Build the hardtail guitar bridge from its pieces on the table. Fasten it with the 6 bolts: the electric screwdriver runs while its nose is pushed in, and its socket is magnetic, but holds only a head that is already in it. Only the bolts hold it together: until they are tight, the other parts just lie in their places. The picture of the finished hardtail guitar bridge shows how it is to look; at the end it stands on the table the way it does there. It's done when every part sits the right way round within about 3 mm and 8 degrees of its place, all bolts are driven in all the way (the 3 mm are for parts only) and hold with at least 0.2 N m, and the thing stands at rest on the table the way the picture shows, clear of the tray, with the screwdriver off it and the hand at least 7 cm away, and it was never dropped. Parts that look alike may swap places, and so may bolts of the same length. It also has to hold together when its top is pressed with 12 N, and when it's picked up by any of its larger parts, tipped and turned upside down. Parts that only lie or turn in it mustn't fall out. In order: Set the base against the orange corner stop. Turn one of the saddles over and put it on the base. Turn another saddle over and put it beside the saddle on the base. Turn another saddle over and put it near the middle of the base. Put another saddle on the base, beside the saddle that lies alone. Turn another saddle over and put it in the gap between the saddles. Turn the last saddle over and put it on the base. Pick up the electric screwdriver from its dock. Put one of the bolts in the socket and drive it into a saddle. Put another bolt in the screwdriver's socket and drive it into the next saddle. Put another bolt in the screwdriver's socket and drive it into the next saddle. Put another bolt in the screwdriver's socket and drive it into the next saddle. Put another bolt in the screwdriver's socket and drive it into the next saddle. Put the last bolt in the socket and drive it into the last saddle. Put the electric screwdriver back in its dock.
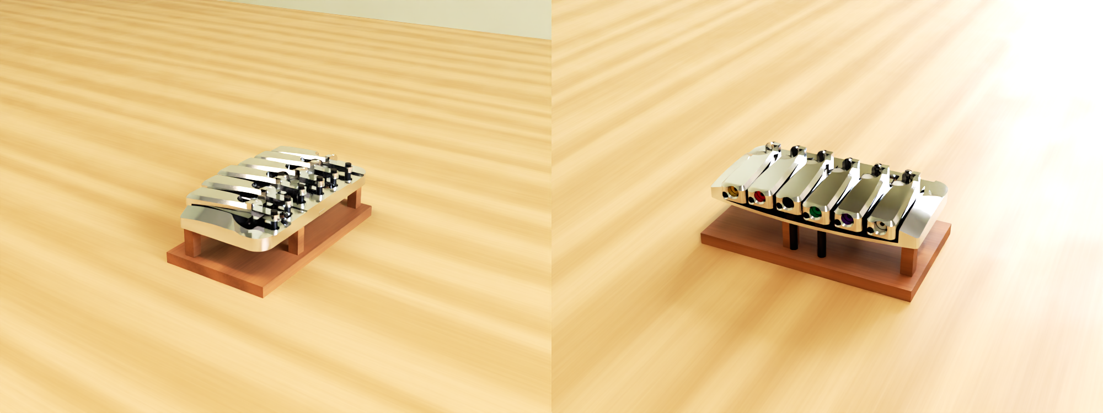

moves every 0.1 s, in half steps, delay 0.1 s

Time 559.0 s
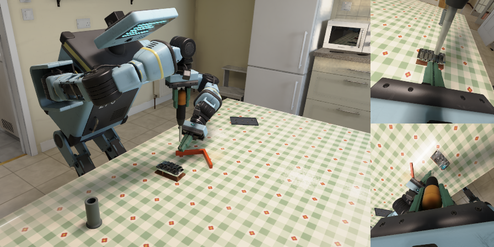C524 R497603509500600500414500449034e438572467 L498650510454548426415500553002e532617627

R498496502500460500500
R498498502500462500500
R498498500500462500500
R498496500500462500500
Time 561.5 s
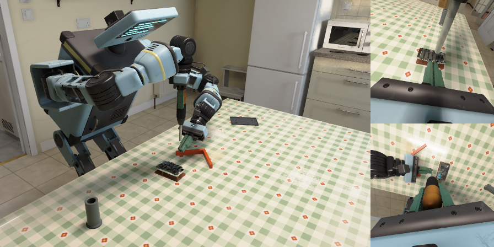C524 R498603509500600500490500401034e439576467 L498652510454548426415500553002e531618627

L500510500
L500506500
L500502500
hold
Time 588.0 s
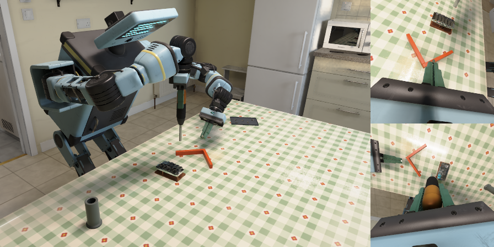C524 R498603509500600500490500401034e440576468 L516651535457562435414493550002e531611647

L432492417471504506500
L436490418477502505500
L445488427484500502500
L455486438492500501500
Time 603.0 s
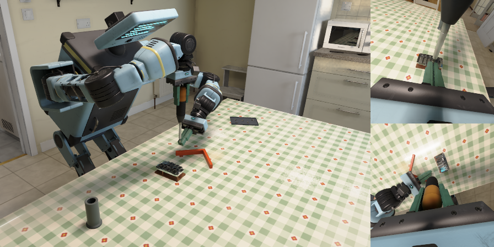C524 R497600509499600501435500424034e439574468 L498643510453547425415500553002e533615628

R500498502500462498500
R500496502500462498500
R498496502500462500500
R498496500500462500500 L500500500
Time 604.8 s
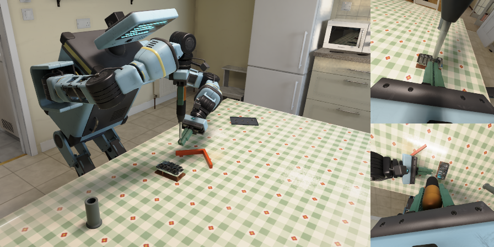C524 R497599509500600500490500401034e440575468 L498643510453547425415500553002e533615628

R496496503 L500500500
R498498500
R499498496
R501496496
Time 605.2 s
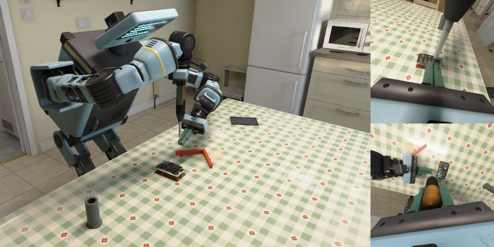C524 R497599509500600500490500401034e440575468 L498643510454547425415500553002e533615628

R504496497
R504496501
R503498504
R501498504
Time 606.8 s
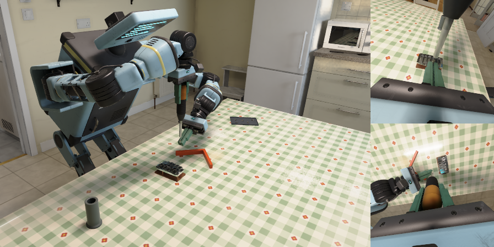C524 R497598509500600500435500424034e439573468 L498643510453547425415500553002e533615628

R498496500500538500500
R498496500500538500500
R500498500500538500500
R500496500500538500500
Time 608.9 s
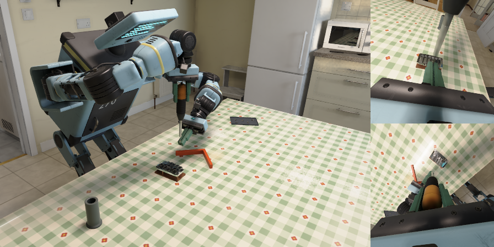C524 R498598509500600501405500470034e439571468 L498643510453547425415500553002e533615628

R501496504
R499496506
hold
R496496503
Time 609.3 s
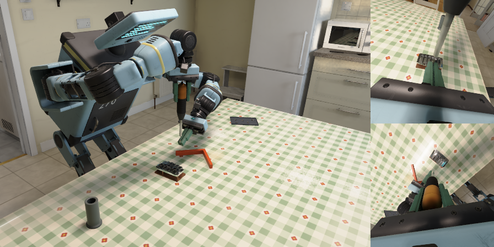C524 R498597510500600501405500470034e439571469 L498643510453547425415500553002e533615628

R496496499
R495498497
R497498496
R500496498500490500500
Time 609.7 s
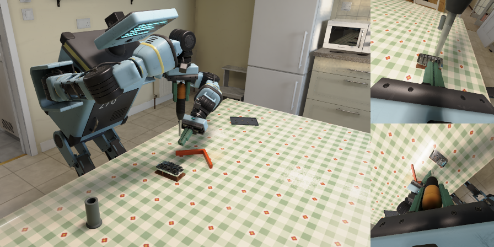C524 R497597509500600501405500470034e438571468 L498643510453547425415500553002e533615628

R504496499500474500500
R504498501500464500500
R502498502500462500500
R500496500500462500500
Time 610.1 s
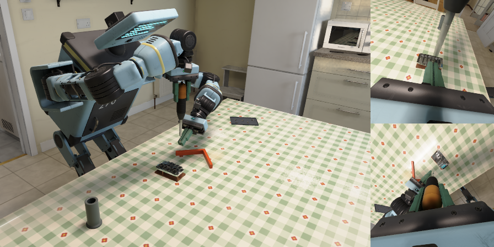C524 R498597509500600501414500448034e439571469 L498643510453547425415500553002e533615628

R498496500500462500500
R498498502500462500500
R498498502500460500500
R498496500500462500500
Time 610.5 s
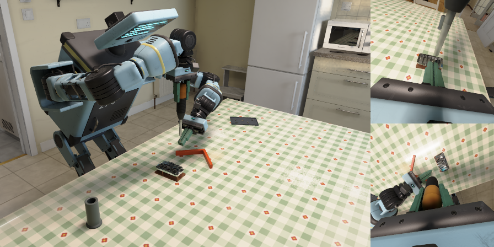C524 R497597509500600501433500426034e439572469 L498643510453547425415500553002e533615628

R500496498500462500500
R500498498500462500500
R500498498500462500500
R500496500500462500500
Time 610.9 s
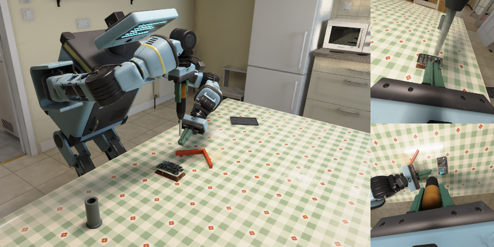C524 R497597509499600500460500408034e440573469 L498643510453547425415500553002e533615628

R500496502500462500500
R500496502500462500500
R500496500500462500500
R500496500500472500500
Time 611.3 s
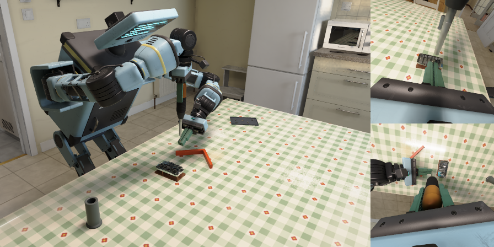C524 R498596509499600500487500401034e440573469 L498643510453547425415500553002e533615628

hold
hold
hold
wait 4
L500504500
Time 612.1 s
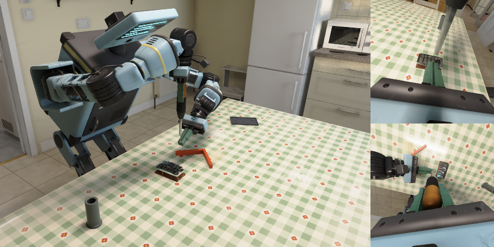C524 R498596509499600500490500401034e440573469 L498643510453547425415500553002e533615628

L500508500
L500510500
L500510500
L500510500
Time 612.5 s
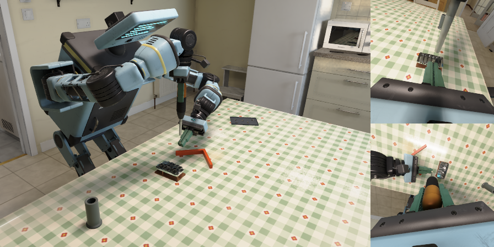C524 R498596509499600500490500401034e440573469 L498645510453547425415500553002e532616628

L500510500
hold
hold
hold
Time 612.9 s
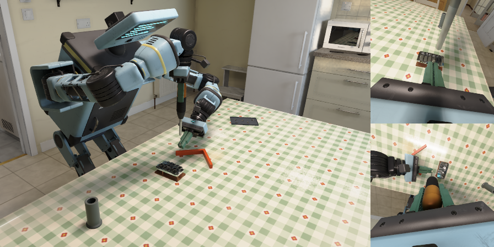C524 R498596509499600500489500401034e440573469 L498646510453547425415500553002e532617628

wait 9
L503500508
L508500517
L523502535502500500500
L538504553504500499500
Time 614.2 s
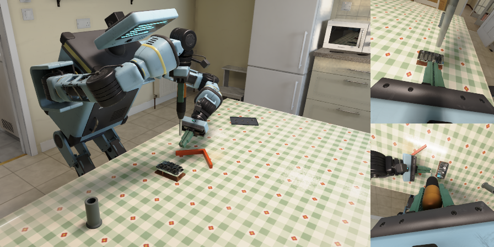C524 R498596509499600500489500401034e440573469 L500646514454548425415500553002e532617632

L552506569510500499500
L560510578518498497500
L564510584525498494500
L567512586531496494500e501456548
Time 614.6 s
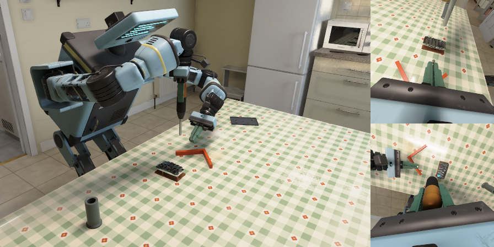C524 R498596509499600500490500401034e440573469 L512648530456557431414496551002e531613645

L569512587535496493500
L569512589535496491500
L569514589535494491500
L571516589535492491500
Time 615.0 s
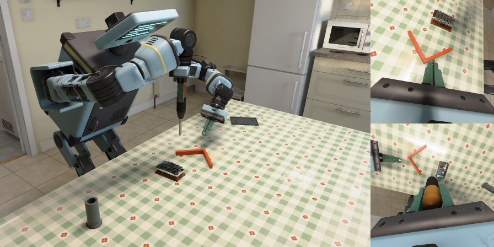C524 R498596509499600500490500401034e440573469 L527651550462575446412488545002e530605654

L571512587535494489500e495470525
L569510589535494489500
L569510589535492487500
L569510587535490487500
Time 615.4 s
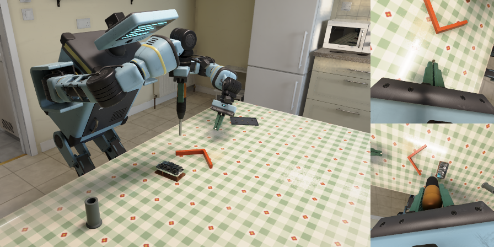C524 R498596509499600500489500401034e440574469 L544654572472590468408484535002e529600660

L571510587535490487500
L573510585532492485500
L573510587532492485500e497484506
L571510591532490485500
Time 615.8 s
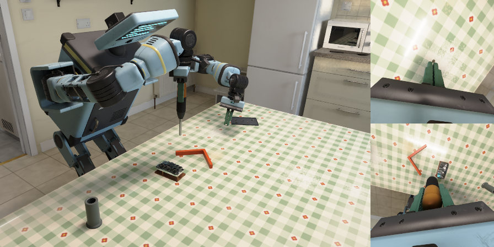C524 R498596509499600500490500401034e440573469 L559655591483598489404486525002e528597662

L572508593532490483500
L570510593532490483500
L572508593532490481500
L572508593530490482500
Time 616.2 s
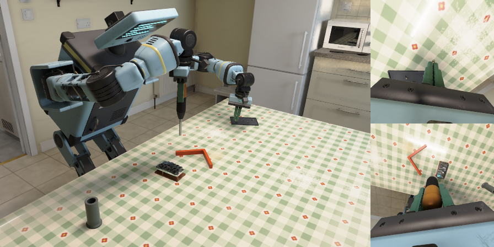C524 R498596509499600500490500401034e440573469 L572657609493599508402491516002e527596663

L571508591526492482500
L569510587522494485500e500494500
L559518573515496490500
L548526556507498493500
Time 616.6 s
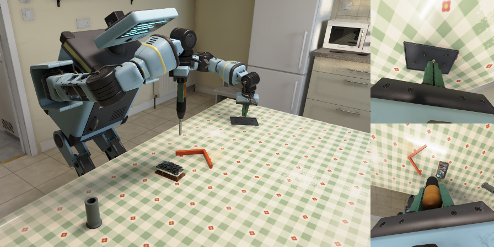C524 R498596509499600500490500401034e440573469 L586659627501597523401499510002e527595664

L531532534
L514528514502502498500
L504518501
L500506500
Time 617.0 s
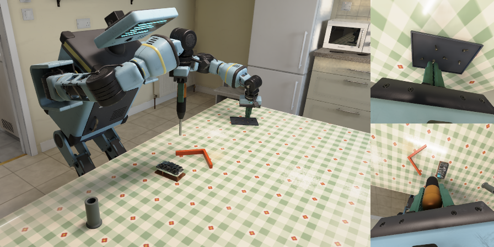C524 R498596509499600500489500401034e440573469 L590665632503597525401500511002e527597663

hold
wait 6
L500502500
L500506500
L500508500
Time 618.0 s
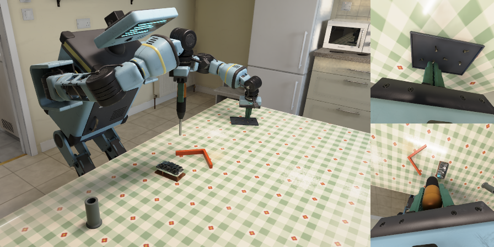C524 R498596509499600500490500401034e440573469 L590666632503597525401500511002e527597663

L500506500
hold
L500502500
L500504500
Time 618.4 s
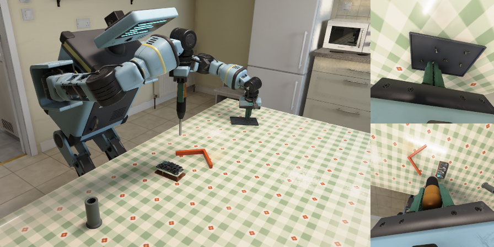C524 R498596509499600500490500401034e440573469 L590667632503597525401500511002e527598663

L500506500
L500506500
L500506500
L500500500
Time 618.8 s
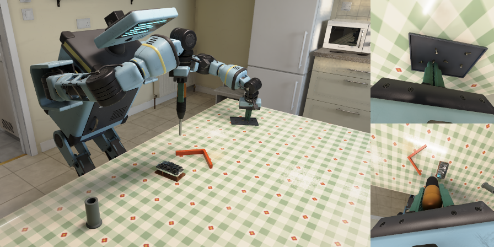C524 R498596509499600500489500401034e440573469 L590668632503597525401500511002e527598662

hold
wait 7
L498500500500500500514
L498500500500498500508
hold
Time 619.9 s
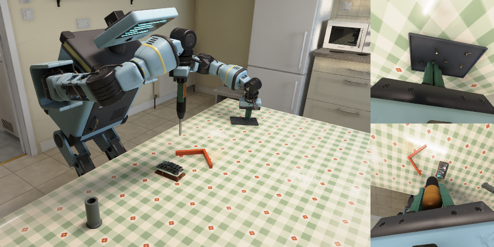C524 R498596509499600500489500401034e440573469 L590668632503597525401500511011e527598662

L502500500500500500500
L500498500
L500492500
L500484502
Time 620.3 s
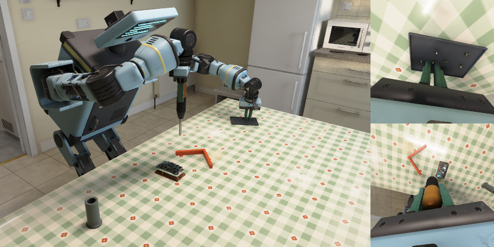C524 R498596509499600500489500401034e440573469 L590667632502597525401500510009e527598662

L500474502
L500470502
L500476500
L500484500
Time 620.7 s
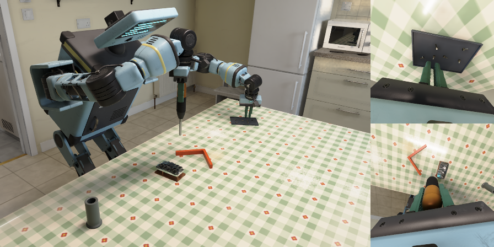C524 R498596509499600500489500401034e440573469 L590662632503597525401500510009e527596663

hold
hold
hold
hold
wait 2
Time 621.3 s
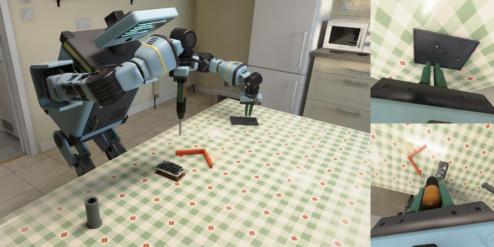C524 R498596509499600500490500401034e440573469 L590661632503597525401500510009e527596663

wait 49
L500502500
L500504500
L500508500
L500510498
L500512498
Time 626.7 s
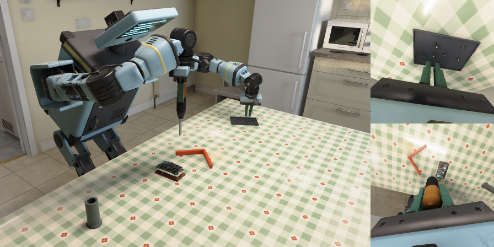C524 R498596509499600500490500401034e440573469 L590662632503597525401500510009e527596663

L500512498
L500510500
L500508500
L500506500
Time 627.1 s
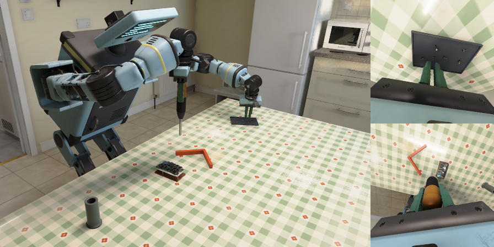C524 R498596509499600500490500401034e440573469 L590664632503597525401500510009e527597663

L500508498
L500508498
L500506500
hold
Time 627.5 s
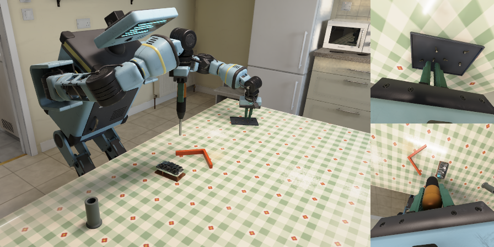C524 R498596509499600500489500401034e440573469 L590666632503597525401500510009e527598662

L498502500
L498504500
L500506500
L500506500
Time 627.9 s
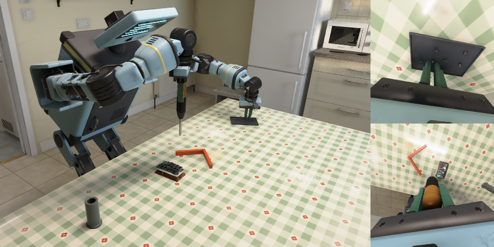C524 R498596509499600500490500401034e440573469 L590667632503597525401500510009e527598662

L500506500
L498504500
L498504500
L500500500
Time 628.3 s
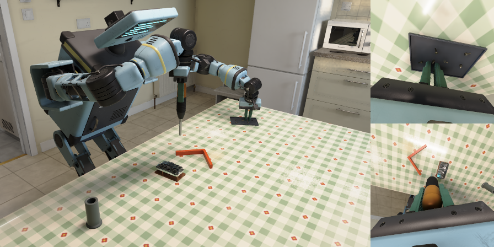C524 R498596509499600500490500401034e440573469 L590668632503597525401500510009e527598662

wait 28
L498500500500500500491
hold
L500500500
hold
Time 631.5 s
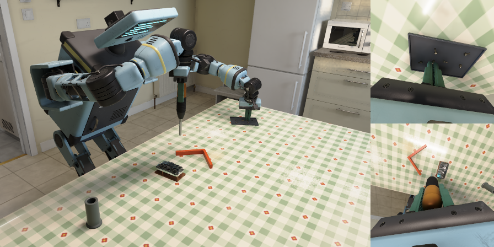C524 R498596509499600500490500401034e440573469 L589668632503597525401500510002e527598662

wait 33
R500496500
R500488500
R498486500e494480501
R498510502e489484493
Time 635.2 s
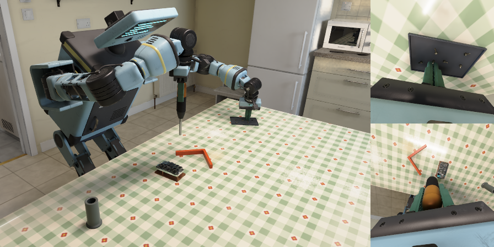C524 R498595509499600500490500401034e440571469 L590668632503597525401500510002e527598662

R500540500e486494486
R500558500e484496486 Le500502500
R500556500e484494488
R500542502
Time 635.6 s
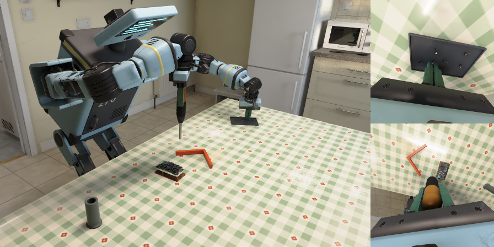C524 R497605509499600500489500401034e437570466 L590668631503597525401500510002e527599662

R500518502
R500512500
hold
hold
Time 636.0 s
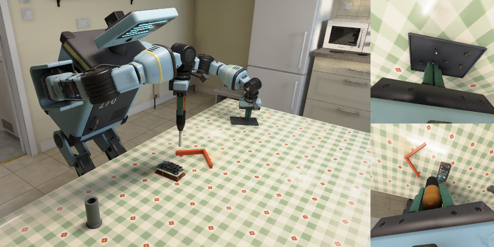C524 R498609509499600500489500401034e437571466 L590668632503597525401500510002e527598662

hold
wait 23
L500498500
L500490500
L500478500
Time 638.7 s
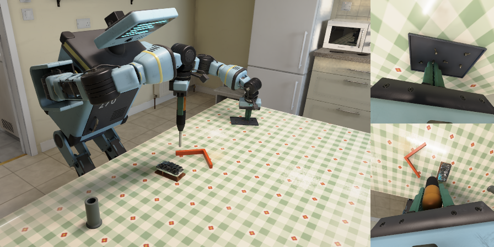C524 R498609509499600500489500401034e437571466 L590667632503597525401500510002e527598663

L493460491
L481450476498500502500
L461458453495502505500
L446476433489504508500
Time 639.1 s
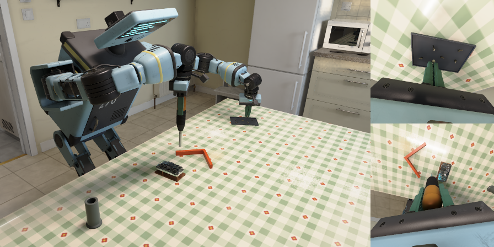C524 R498609509499600500489500401034e437571466 L585658626502597523401499511002e527596664

L437492422482506513500
L432502417476508516500
L431504415472510518500e500500500
L431504413470510518500
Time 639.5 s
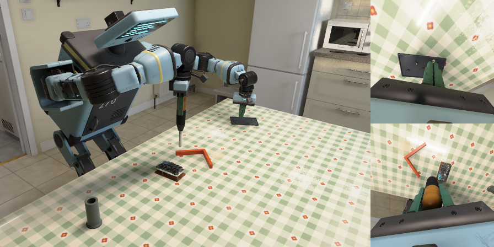C524 R498609509499600500489500401034e437571466 L573657611494599510402493516002e527596664

L433502412470508516500
L433504410470508516500
L433504410470510514500
L431502411470510514500
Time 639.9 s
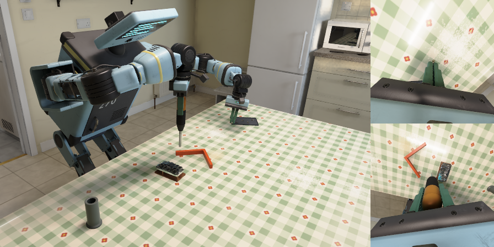C524 R498609509499600500489500401034e437571466 L559658591483598489404486525002e527598662

L431500413468508515500
L429500415467508513500e503512490
L432500417467508511500
L432500417467508511500
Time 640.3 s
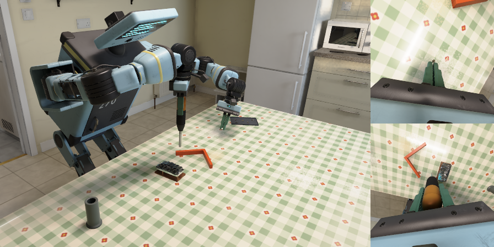C524 R498609509499600500490500401034e437571466 L542658570471590466408485537002e528601660

L433498414467508513500
L435496414467508511500
L435498414467506509500e506524473
L436498416467506509500
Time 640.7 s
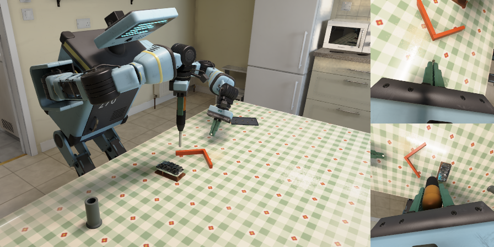C524 R498609509499600500489500401034e437571466 L530657554463579450411487545002e529607654

L435498414467506509500
L435498414467504509500
L435494414467504507500
L436492416469504506500
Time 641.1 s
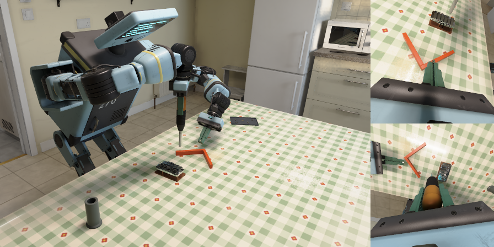C524 R498609509499600500489500401034e437571466 L514656533456560433414494551002e530616646

L436494416475502506500
L436496420480502503500e498526440
L446492433488500502500
L460486447
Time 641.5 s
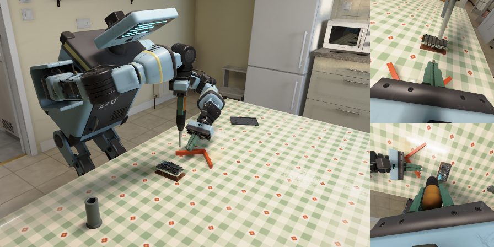C524 R498609509499600500489500401034e437571466 L502655517453548426415500553002e529622634

L475488465498500500500
L487488478
hold
hold
